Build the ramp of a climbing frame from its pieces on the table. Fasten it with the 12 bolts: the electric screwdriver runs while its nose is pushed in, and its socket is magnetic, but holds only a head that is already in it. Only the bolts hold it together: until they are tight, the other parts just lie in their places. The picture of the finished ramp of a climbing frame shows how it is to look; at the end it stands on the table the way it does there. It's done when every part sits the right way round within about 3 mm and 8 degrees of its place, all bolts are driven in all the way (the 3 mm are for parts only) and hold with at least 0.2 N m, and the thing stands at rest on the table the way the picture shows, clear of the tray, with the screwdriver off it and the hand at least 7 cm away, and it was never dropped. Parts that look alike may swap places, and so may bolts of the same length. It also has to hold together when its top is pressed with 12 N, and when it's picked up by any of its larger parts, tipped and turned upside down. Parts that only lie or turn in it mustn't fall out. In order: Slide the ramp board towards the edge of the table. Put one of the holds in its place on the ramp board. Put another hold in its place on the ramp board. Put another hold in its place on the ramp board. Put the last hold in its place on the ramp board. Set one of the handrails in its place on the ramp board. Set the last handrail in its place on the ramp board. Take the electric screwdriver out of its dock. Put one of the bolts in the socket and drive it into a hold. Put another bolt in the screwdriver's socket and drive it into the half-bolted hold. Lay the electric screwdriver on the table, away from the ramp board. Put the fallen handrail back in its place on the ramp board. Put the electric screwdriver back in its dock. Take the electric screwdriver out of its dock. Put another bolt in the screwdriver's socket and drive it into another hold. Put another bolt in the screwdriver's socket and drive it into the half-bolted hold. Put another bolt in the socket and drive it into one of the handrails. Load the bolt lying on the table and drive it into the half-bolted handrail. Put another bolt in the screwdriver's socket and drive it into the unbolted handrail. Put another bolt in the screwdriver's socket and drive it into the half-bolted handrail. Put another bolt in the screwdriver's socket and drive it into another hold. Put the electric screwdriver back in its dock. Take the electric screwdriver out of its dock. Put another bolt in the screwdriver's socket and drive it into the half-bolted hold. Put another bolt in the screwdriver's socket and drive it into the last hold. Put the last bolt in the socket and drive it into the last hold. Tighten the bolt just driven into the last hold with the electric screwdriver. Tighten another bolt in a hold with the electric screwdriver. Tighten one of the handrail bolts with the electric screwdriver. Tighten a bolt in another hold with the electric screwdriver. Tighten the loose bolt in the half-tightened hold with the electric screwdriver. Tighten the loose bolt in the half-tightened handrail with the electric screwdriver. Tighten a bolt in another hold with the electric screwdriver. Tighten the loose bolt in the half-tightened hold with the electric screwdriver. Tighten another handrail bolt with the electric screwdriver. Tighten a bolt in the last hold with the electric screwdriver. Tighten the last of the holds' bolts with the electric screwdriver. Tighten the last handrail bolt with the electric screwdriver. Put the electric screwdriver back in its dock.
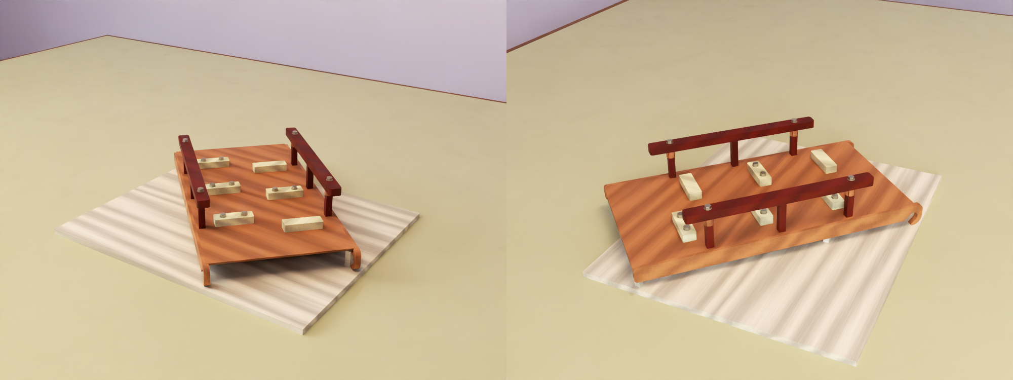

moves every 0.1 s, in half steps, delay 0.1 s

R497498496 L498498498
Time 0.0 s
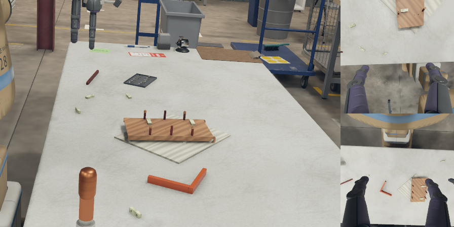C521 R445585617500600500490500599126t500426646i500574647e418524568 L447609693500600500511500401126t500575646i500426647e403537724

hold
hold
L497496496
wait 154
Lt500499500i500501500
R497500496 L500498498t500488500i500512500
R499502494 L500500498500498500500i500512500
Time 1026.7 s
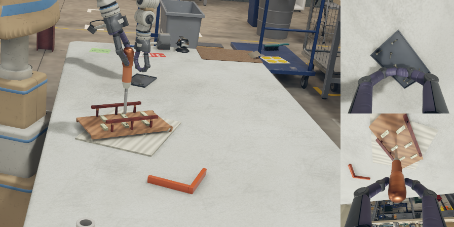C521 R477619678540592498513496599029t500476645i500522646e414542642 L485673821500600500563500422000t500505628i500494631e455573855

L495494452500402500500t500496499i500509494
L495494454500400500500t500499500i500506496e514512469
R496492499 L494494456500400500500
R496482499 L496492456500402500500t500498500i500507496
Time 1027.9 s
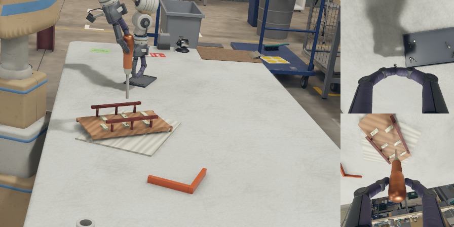C521 R476610687543589513506483598029t500476645i500522646e411539638 L483671793500600500533500594000t500505628i500493632e462578836

R487504559528488489500 L498494458496392521500i500514490
R487504561528488487500 L498492460491390528500t500493496e505502471
R488510563530488486500 L495496460484388536500i500515490
R490512563530488484500 L497494462476388537500
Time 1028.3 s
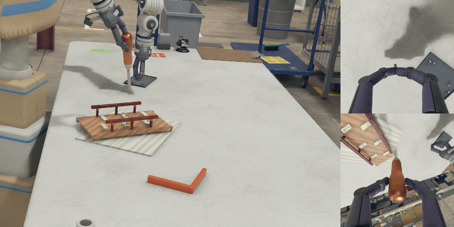C521 R474611698547582531497466594029t500476645i500522646e409547633 L482670785490599495468501595000t500505628i500494632e463578829

R489516561528490485500 L495496462470390536500
R488520563528490485500 L495498464466400533500
R488522565528490485500 L495498462463414529500
R491524561526492485500e500566502 L495498462460438526500
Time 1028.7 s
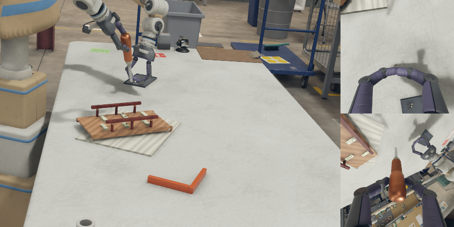C521 R473615711552569549486450585029t500476645i500522646e408560630 L481670776479592466410496544000t500505628i500494632e459586836

R496526556522494488500 L497498462460462524500
R499530547515496491500 L496500466461480520500
R503530536507498495500 L498498470468490514500e491520483
R501526526504498497500 L496500480479494508500
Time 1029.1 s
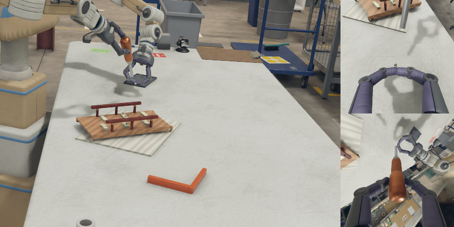C521 R472621725555555563477438575029t500476645i500522646e409572632 L481670766481573434402483509000t500505628i500494631e453596843

R500520520 L496498489489498504500
R498512511
L496496499498500500500
R496498501
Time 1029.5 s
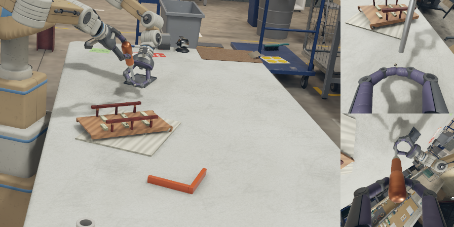C521 R473626730555554564475437574029t500476645i500522646e411576635 L481670763480565427403479508000t500505629i500494631e453597841

hold
hold
R498496498
hold
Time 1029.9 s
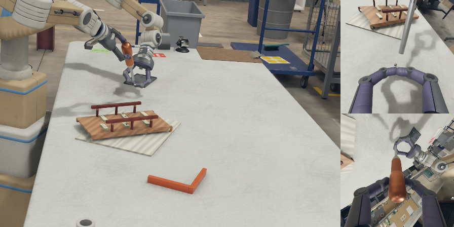C521 R473626730555553564475437574029t500476645i500522646e411577635 L481670763480564426403479508000t500505629i500494631e452598841

hold
hold
hold
hold
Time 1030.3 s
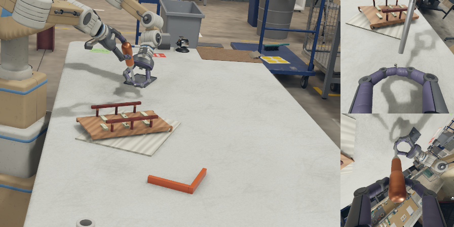C521 R473626730555554564475437574029t500476645i500522646e411577635 L481670763480564426403479508000t500505629i500494631e452598841

hold
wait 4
Li500514490
Lt500494497i500512492
Lt500495498i500511493
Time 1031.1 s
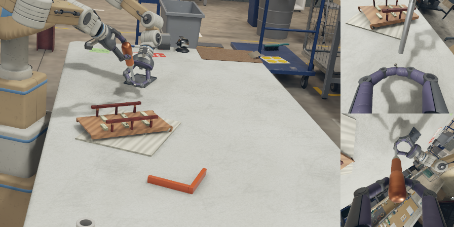C521 R473626730555554564475437574029t500476645i500522646e411577635 L481670763480564426403479508000t500505629i500494631e452598841

Lt500496498i500510494
Lt500495497i500511493
Li500511492
Lt500494497i500512492
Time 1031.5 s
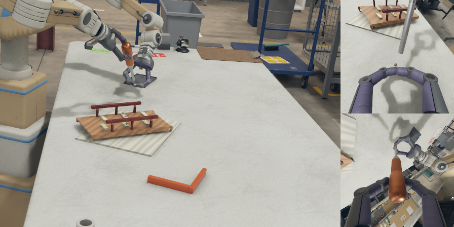C521 R473626730555554564475437574029t500476645i500522646e411577635 L481670763480564426403479508000t500505629i500494632e452598841

Lt500494496i500513491
Lt500493496
Li500514490
Lt500492495i500515489
hold
Lt500495497i500512492
Lt500497499i500508495
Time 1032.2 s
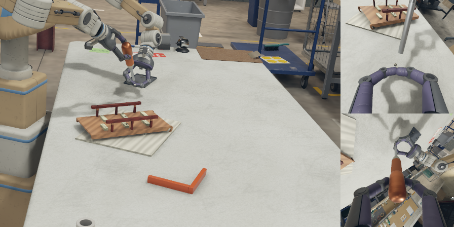C521 R473626730555554564475437574029t500476645i500522646e411577635 L481670763480564426403479508000t500505629i500494632e452598841

Lt500498499i500506496
Lt500497499i500507495
Lt500497498i500508494
Lt500496498i500509494
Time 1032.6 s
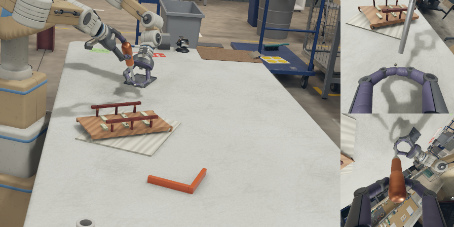C521 R473626730555554564475437574029t500476645i500522646e411577635 L481670763480564426403479508000t500505629i500494632e452598841

Li500509494
Lt500495497i500510493
Li500511493
Lt500494497
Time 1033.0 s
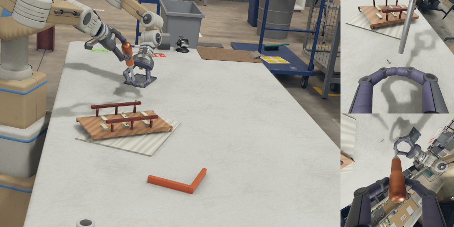C521 R473626730555554564475437574029t500476645i500522646e411577635 L481670763480564426403479508000t500505629i500494631e452598841

Lt500494496i500512492
Lt500493496i500513492
Li500514491
Lt500492495i500514490
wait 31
L495494497
L498496498
L498498500
hold
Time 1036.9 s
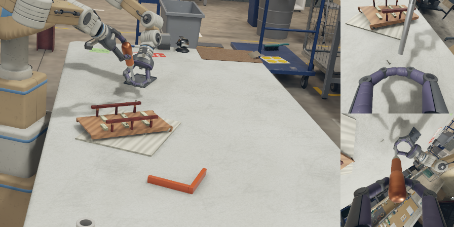C521 R473626730555554564475437574029t500476645i500522646e411577635 L480670763480564426403479508000t500505629i500495631e452598841

hold
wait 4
L496498503
L497500505
L499504506
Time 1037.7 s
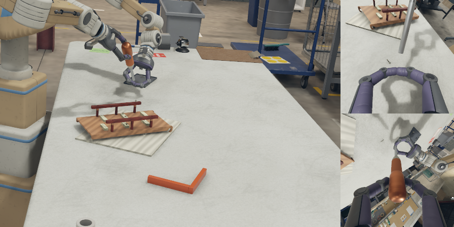C521 R473626730555554564475437574029t500476645i500522646e411577635 L481670764480564426403479508000t500505629i500495631e452598841

L499506506
L499506506
L497506507
hold
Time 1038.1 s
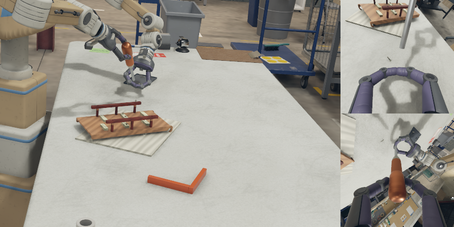C521 R473626730555554564475437574029t500476645i500522646e411577635 L481672765480564426403479508000t500505629i500495631e452598841

hold
L498496500
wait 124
R497494496 Lt500494496i500511492
R497490494 Lt500501499i500503497
R493478483500500500500 Lt500507500i500495499
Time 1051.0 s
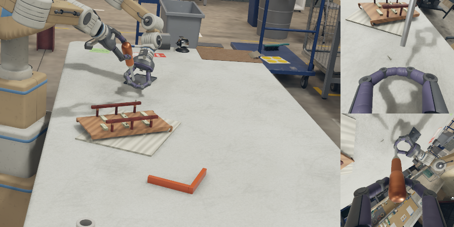C521 R473626730555554564475437574029t500476645i500522646e411577635 L481672766480564426403479508000t500505629i500495631e452598840

R490466469498500500500 Lt500508501i500493500
R491456451492498500500
R490452439486496501500
R491454430480496502500
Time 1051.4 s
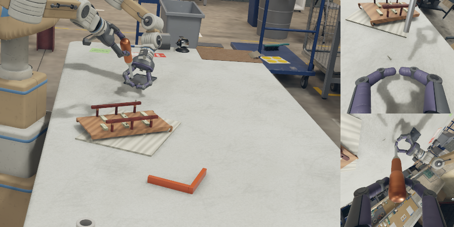C521 R472622725555555563475438575029t500476645i500522646e408572631 L481672766480564426403479508005t500512629i500490630e452598840

R493460430476496504500
R493464432474494505500
R495464432472494505500e486438492
R495466432472494503500 L498498500500502498500
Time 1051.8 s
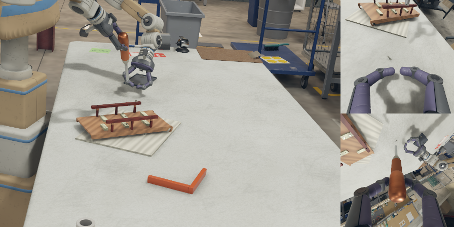C521 R471614711552564556474449582029t500476645i500522646e403560626 L481672766480564426403479508009t500513630i500488631e452598840

R496468434472496505500 L498498502501504494500
R496468434472496505500 L498496509501514484500
R496466434472494505500 L497496519500528467500
R496470436472494505500 L497496527499542453500
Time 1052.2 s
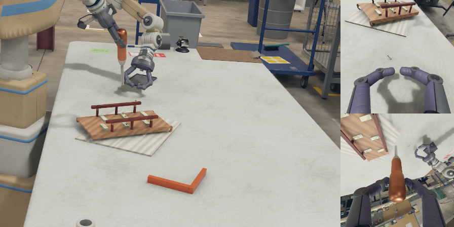C521 R470609697548575545472465589029t500476645i500522646e400549625 L481672766480565427402482510009t500513630i500488631e453597841

R496474438473494507500e496454513 L498496533500552445500
R496476436471494508500 L499496539501558439500
R496480438473494507500 L501496538501560441500
R495482444475496507500 L499496539501564441500
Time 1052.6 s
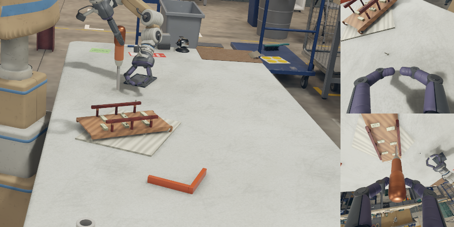C521 R469604684543585532469481593029t500476645i500522646e398540626 L482672772481571432410515540009t500513630i500488631e453593845

R497486450479496506500 L497498539501566443500
R496488466484498503500 L497500537502566447500
R497492482490498502500 L499498537502570447500
R497494494 L501496536502570449500
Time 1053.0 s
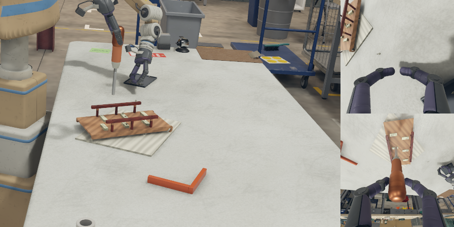C521 R469601672538591518466495594029t500476645i500522646e398536628 L482673781484580442455547576009t500513630i500488631e454587849

R498494498498500500500 L501496538503570451500
L499498539505572452500e511468502
L497498537506574454500
L499498537506576456500
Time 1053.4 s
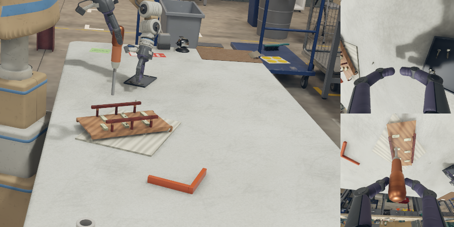C521 R469601671537591516466497594029t500476645i500522646e398535628 L483673789486586451515551585009t500513630i500488631e455581852

L499498539507578460500
L501498536507576462500
L501498536507576464500
L499496537508578466500
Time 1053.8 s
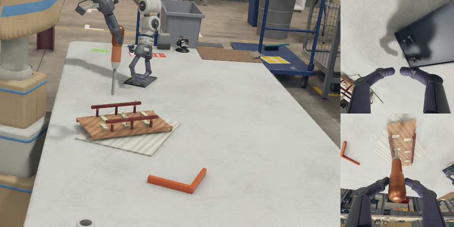C521 R469601671537591516466497594029t500476645i500522646e398535629 L484673797489592461570535562009t500513630i500488631e455576853

L499496537508582468500
L498498535509580472500e510474488
L499500537509582472500
L501498536509582474500e505488493
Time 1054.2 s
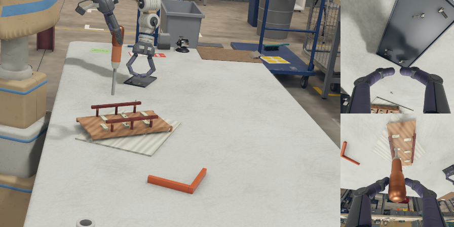C521 R469601671537591516466497594029t500476645i500522646e398535628 L484674805491596472598513514009t500513630i500488631e456571853

L499498537510582478500
R496496501 L501498536510582480500e503498495
L501498536513582481500
L501496536513586483500e502500498
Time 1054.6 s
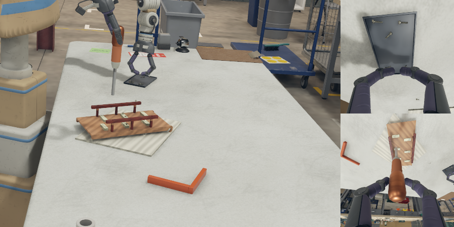C521 R468601671537591516466497594029t500476645i500522646e398534628 L485674813494598483590498457009t500513630i500488631e456568853

L499496537514586487500
L497498537514584489500e502504498
L498498535513584491500
L498500533513576493500e500508500
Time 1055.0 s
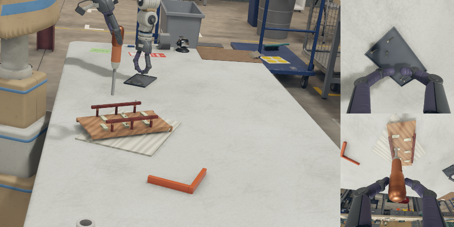C521 R468601671537591516466497594029t500476645i500522646e398535628 L485674820496600493556497417009t500513630i500488631e456568853

L501498528511566496500e500512500
L500498520508544499500
L500496510504526499500
L497496505
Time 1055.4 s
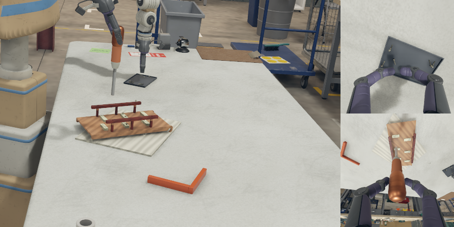C521 R469601671537591516466497594029t500476645i500522646e398535628 L485674827500600503506503400009t500513630i500488631e456569854

L496496501502502500500
hold
hold
hold
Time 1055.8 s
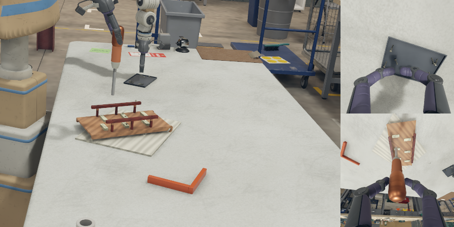C521 R469601671537591516466497594029t500476645i500522646e398535628 L485674828500600504501504400009t500513630i500488631e456568854

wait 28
L498498500
L500504500
L500512502
L499522504502498500500
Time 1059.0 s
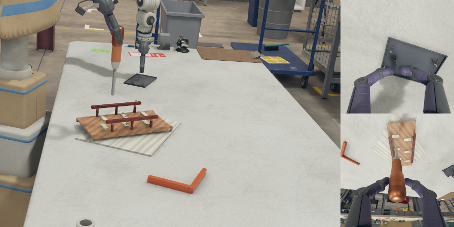C521 R468601671537591516466497594029t500476645i500522646e398535628 L486675828500600504501504400009t500513630i500488631e456569854

L499528504504496499500
L498528502
L498522500
L498512500
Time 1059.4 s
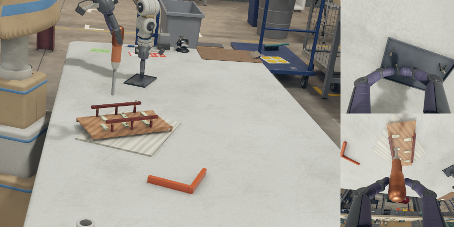C521 R469601671537591516466497594029t500476645i500522646e398535628 L486681828499600506503506400009t500513630i500488631e457572851

L498506500t500499500i500501500
hold
Lt500501501
Lt500498500i500505498
L496504503t500495498i500509495
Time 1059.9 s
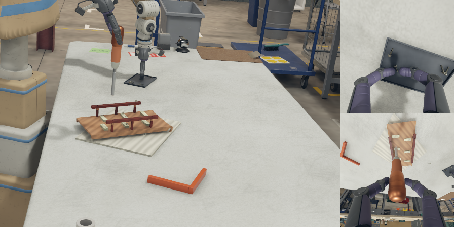C521 R468601671537591516466497594029t500476645i500522646e398535628 L486682828500600506503506400007t500512628i500488630e457573851

Lt500492497i500513493
hold
hold
L498502502t500494498i500510495
